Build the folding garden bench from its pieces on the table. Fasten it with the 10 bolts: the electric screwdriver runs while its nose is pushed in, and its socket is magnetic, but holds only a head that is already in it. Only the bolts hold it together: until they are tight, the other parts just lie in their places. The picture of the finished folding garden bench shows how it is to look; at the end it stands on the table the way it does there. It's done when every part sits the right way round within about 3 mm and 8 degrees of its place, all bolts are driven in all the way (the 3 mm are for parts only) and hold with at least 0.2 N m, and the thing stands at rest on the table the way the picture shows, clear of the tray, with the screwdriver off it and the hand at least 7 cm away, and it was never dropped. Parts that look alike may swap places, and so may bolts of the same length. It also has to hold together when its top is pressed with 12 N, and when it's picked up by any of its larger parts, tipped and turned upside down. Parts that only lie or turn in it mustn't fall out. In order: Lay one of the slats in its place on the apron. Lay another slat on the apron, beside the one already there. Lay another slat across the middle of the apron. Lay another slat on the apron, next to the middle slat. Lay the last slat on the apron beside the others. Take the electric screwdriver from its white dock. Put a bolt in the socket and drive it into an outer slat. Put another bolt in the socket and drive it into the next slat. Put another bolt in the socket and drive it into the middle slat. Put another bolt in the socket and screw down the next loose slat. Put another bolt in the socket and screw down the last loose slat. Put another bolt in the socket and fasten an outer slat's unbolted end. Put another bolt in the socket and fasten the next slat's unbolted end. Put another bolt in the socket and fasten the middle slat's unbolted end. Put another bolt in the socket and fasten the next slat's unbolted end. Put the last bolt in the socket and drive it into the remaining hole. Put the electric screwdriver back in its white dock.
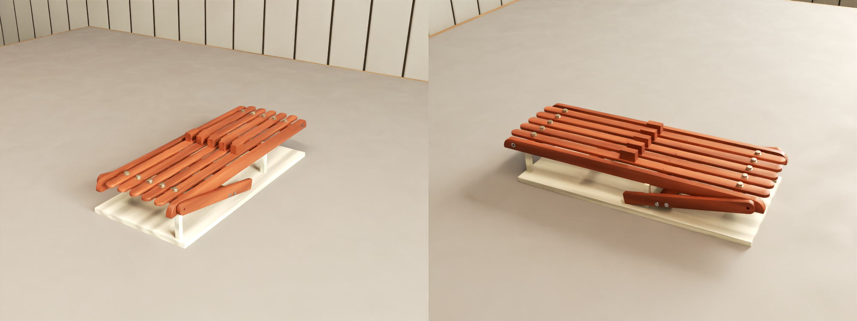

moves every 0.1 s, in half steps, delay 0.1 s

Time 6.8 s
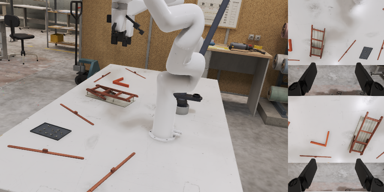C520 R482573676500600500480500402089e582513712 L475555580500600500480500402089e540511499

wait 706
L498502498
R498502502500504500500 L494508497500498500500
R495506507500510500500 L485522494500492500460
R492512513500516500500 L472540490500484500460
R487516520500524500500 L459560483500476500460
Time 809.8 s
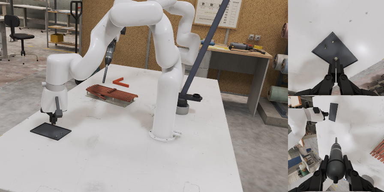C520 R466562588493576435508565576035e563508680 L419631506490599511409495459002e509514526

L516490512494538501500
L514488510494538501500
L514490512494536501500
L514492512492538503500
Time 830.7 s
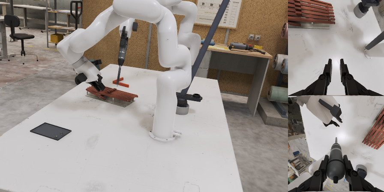C520 R487561587495591458510542590035e570507685 L459612571560577522572460444020e513514541

R554540567536500495500 L491510614513502506500
R530546585536500495500 L494512616519502507500
R510548587536500495500 L493514614523502509500
R495544579532500496500 L491514610526502511500
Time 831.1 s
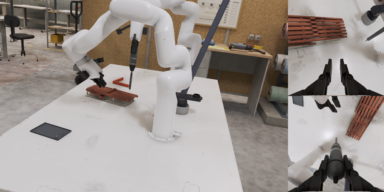C520 R497569602498598483511517598035e573507689 L457615595557577529573469439020e510517547

R492538560524500497500 L493516612528502512500
R491532538514500496500 L494522608528502512500e492518533
R494522519508500497500 L495530598528502510500
R497512508504500499500 L497542585525502509500
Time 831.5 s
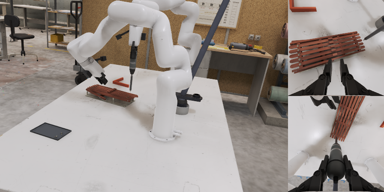C520 R495577613500600497511503599035e572507688 L456619618552574542573487433020e508521554

R500504502 L494546561519500507500
L497540537513500506500
L494528517509498505500
L497516505
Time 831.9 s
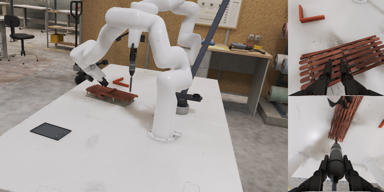C520 R495578613500600498511502599035e572507688 L455627630549571550572499431020e504526559

L498508500
L500510498
L500514498
L500512500
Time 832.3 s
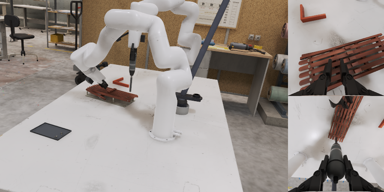C520 R495578613500600498511502599035e572507688 L455630630549571551573500431020e504526559

L502510500
L500508498
L502508498
L503512495
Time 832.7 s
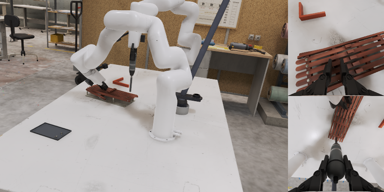C520 R495578613500600498511502599035e572507688 L455632630548571552573500431020e503527559

L503514495
hold
hold
hold
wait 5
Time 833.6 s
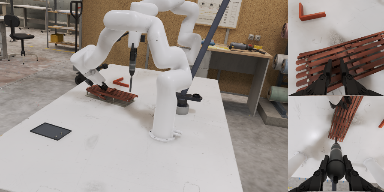C520 R495578613500600498511502599035e572507688 L455632630548570552573501431020e503527559

hold
hold
hold
hold
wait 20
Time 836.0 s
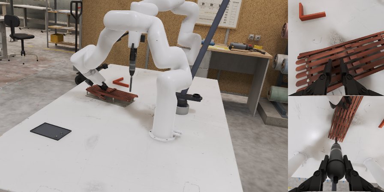C520 R495578613500600498511502599035e572507688 L455632630548570552573501431020e503527559

hold
hold
hold
hold
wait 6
